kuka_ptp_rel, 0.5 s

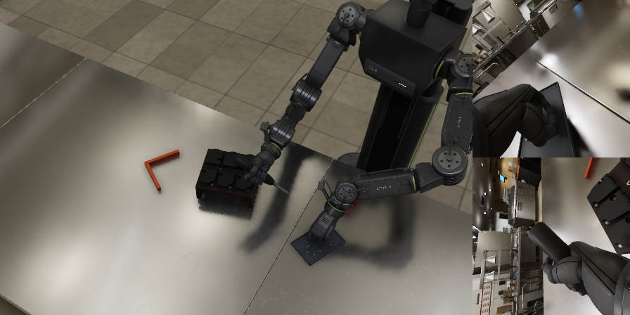R joints 37 3 -24 78 1 -33 149, 733 -47 225, 72 64 24, 62 -45 -65, 0, tips 30 55 85, 16 30 60, 5 28 60, -7 25 56, -18 25 53. L joints 69 30 -95 76 39 -50 75, 632 131 3, 0 -9 -100, -99 -10 1, 0, tips 15 -33 90, 16 -44 91, 5 -37 56, -8 -35 49, -18 -34 44. Torso joints 687. Base. Camera 1361 515 1326, -45 -46 -76, -71 71 0

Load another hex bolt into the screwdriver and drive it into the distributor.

R: SET_middle({middle_x -0.5, middle_y 0.0, middle_z -0.9})
L: PTP_REL {A1 0.23, A2 0.11, A3 -0.19, A4 0.20, A5 0.15, A6 -0.04, A7 0.09}
L: SET_thumb({thumb_x 0.0, thumb_y 1.6, thumb_z 0.8})
L: SET_index({index_x -0.3, index_y -0.1, index_z 1.1})
L: SET_middle({middle_x 0.0, middle_y 0.0, middle_z 1.1})
L: SET_ring({ring_x 0.0, ring_y 0.1, ring_z 1.4})
L: SET_little({little_x -0.2, little_y 0.1, little_z 1.2})
